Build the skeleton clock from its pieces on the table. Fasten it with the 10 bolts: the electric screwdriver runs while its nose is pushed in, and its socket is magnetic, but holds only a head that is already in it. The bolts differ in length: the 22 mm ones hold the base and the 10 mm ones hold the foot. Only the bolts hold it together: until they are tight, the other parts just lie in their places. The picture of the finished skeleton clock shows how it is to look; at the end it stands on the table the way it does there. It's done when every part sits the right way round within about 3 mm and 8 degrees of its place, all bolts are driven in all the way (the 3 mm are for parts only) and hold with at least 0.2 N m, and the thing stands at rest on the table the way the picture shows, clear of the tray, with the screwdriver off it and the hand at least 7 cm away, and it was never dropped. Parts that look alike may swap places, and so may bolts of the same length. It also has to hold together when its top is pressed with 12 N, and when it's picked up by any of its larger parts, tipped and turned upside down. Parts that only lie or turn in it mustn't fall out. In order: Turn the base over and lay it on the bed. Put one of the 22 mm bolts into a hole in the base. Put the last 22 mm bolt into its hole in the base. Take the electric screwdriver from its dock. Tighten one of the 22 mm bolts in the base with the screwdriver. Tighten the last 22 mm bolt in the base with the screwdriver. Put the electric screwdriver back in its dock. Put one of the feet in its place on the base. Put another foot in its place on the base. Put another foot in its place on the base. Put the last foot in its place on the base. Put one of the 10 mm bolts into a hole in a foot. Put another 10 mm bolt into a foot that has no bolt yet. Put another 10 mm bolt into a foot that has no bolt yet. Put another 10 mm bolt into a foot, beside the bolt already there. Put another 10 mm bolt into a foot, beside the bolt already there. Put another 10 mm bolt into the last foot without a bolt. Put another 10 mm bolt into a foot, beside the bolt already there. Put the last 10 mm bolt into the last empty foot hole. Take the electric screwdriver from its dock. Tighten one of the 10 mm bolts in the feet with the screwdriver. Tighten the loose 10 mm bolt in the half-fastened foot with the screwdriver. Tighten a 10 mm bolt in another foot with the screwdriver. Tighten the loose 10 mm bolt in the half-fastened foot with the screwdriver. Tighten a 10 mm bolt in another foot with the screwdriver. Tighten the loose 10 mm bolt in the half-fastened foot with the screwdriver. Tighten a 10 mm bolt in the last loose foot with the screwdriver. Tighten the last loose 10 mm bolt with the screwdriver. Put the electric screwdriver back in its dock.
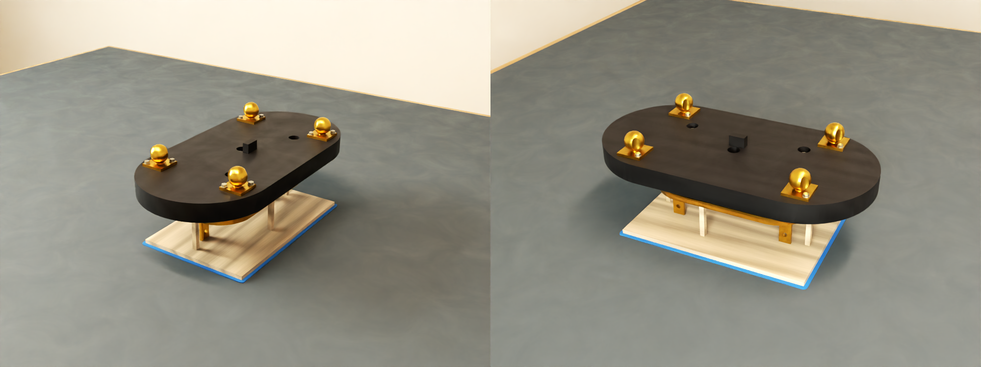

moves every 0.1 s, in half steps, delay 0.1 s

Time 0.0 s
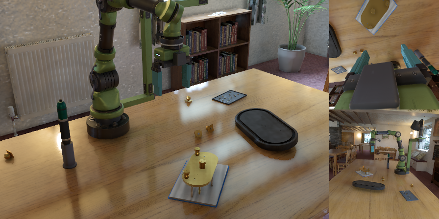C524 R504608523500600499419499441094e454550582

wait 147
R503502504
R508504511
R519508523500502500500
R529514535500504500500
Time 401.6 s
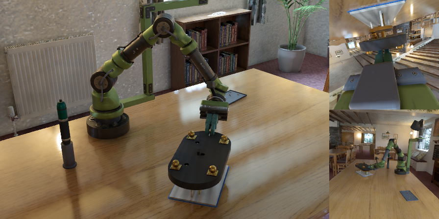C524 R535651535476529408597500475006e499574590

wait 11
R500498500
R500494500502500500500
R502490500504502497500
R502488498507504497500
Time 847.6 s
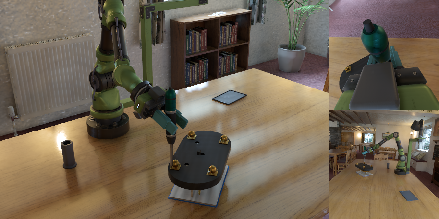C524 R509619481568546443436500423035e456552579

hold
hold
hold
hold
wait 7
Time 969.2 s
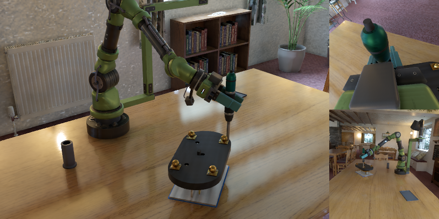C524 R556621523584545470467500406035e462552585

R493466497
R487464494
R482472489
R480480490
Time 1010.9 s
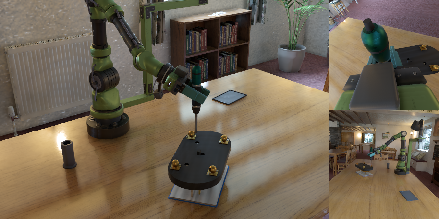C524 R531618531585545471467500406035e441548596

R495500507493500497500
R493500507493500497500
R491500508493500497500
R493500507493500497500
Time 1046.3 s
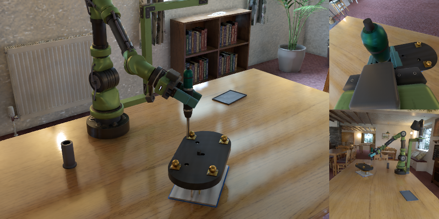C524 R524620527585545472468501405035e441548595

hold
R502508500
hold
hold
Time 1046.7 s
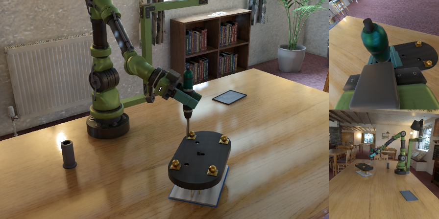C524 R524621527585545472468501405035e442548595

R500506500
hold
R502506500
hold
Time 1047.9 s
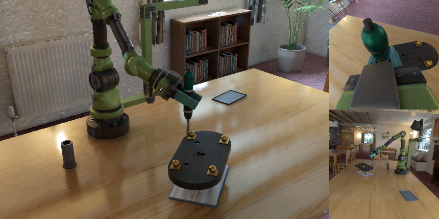C524 R524621527585545472468501405035e442548595

R500504502
R500506502498500500500
hold
hold
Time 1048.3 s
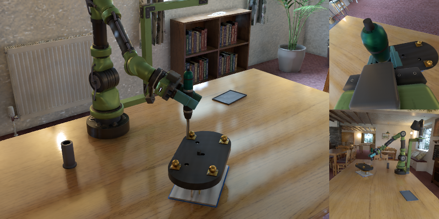C524 R524621528585545472468501405035e442548595

hold
hold
hold
R500506502
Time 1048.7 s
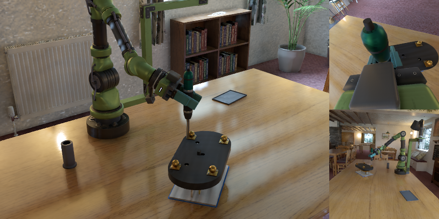C524 R524621528585545472468501405035e442548595

hold
hold
hold
R500506500500500500500
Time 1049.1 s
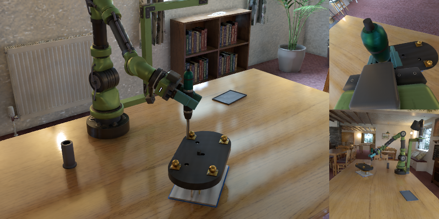C524 R524622528585545472468500405035e442548595

hold
hold
hold
hold
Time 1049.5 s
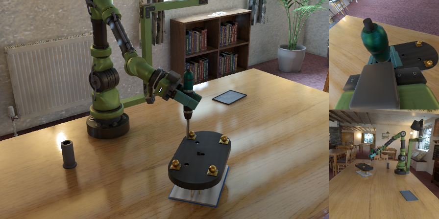C524 R524622528585545472468501405035e442548595

hold
hold
hold
hold
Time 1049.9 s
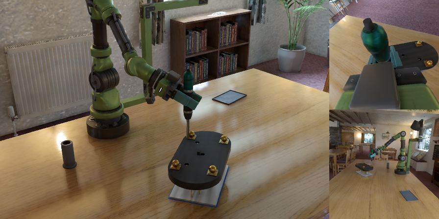C524 R524622528585545472468500405035e442548595

R500506502
hold
R500506500
hold
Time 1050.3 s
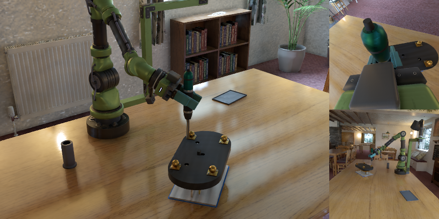C524 R524622528585545472468500405035e442548595

R500506498500502500500
hold
R500506500
hold
R500506500
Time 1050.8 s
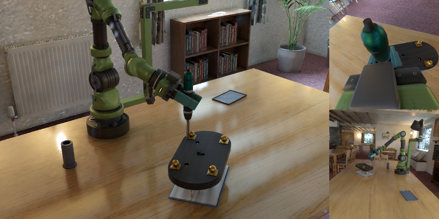C524 R524622528585545472468500405035e442548595

hold
hold
hold
hold
hold
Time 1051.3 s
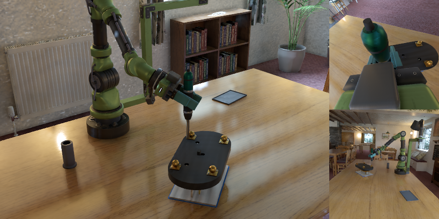C524 R524622528585545472468500405035e442548595

hold
hold
hold
hold
hold
hold
hold
hold
hold
hold
hold
hold
hold
hold
R500506500
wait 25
R500504500
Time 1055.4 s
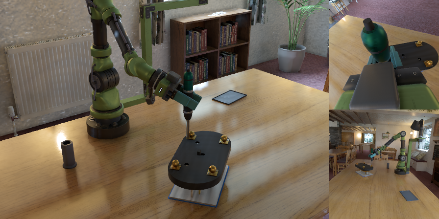C524 R524622528585545472468500405035e442548595

R500500500
R500494500
R498490498
R487482498
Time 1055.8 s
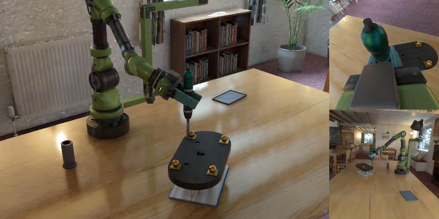C524 R524621528585545472468500405035e442548595

R475472499500502500500
R459472500500504500500
R443476501500506500500
R424480498500508500500
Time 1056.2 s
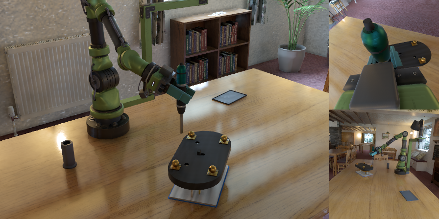C524 R517616528584545470466500406035e436548600

R412484499500510500500e446510545
R402488498500510500500
R400492501500510500500
R400494499500510500500
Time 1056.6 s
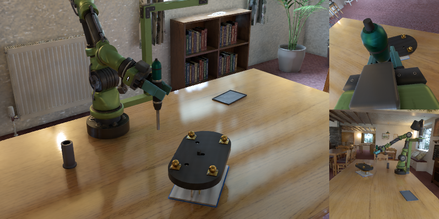C524 R497613528582545463459500409035e425550610

R402496498500510502500
R400498499502512502500
R398498499502512500500
R398500499500510500500
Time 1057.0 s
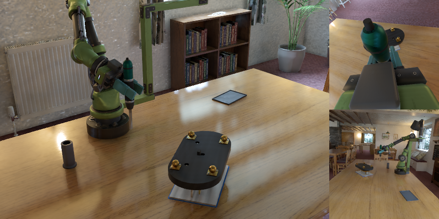C524 R475612528578545457452500413035e419554621

R398504499500510500500
R396510498500510502500
R395514496500510502500
R398516497500512500500
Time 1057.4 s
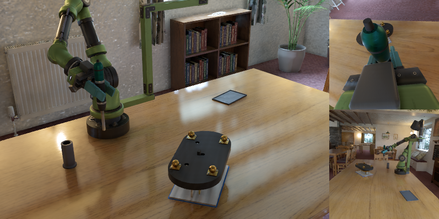C524 R453614527575545451445500416035e418556626

R400518499500510500500
R406520500500510502500e492496479
R416524500500508502500
R435526500500506502500
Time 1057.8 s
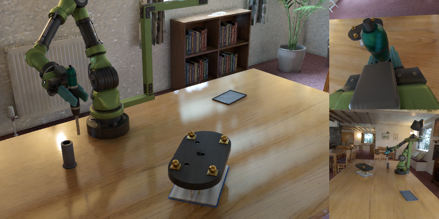C524 R432618527571545445439500421035e416556624

R453530499500506500500
R473538499
R488544500
R496550501
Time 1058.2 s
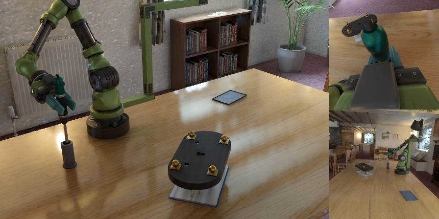C524 R423626527569545443437500423035e409558621

R500554500e463516487
R500554500
R500552502
R500544502
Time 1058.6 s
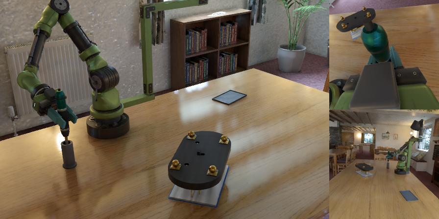C524 R423638528569544443437500423035e400562618

R500534500
R500522500
R500514500
R500508500
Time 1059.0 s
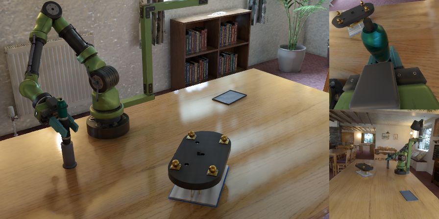C524 R423645528569545443436500423035e393567617

R500504500
hold
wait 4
R502500498500500500527
hold
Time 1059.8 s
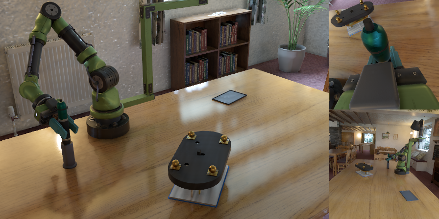C524 R423646528569545443436500423035e392567617

hold
hold
hold
hold
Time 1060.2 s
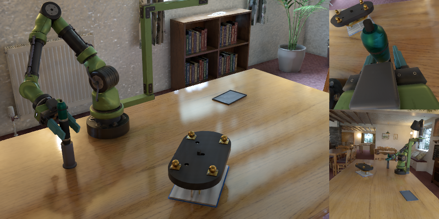C524 R423646527569545443436500423056e392567617

hold
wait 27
R498500502
R493496507
R484490513e514490508
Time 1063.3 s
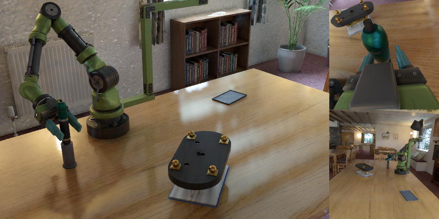C524 R423646528569545443436500423062e392568617

R474484521
R466480527
R463478530
R465478529e522490518
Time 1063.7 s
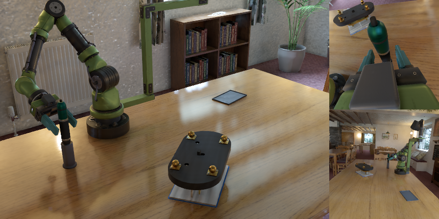C524 R417643532569545443436500423062e396565621

R474482521
R484490513
hold
hold
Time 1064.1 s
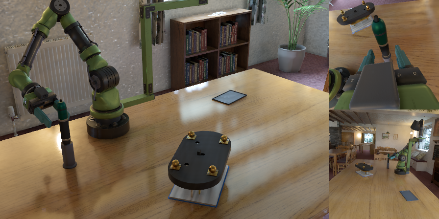C524 R411639537569546443436500423062e400564624

R500500500
hold
hold
hold
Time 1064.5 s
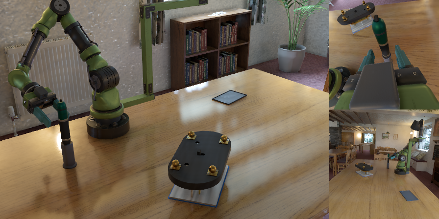C524 R411639537569545443436500423062e400564624

hold
hold
hold
hold
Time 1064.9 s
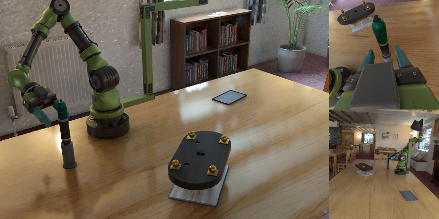C524 R411639537569545443436500423062e400564624

done
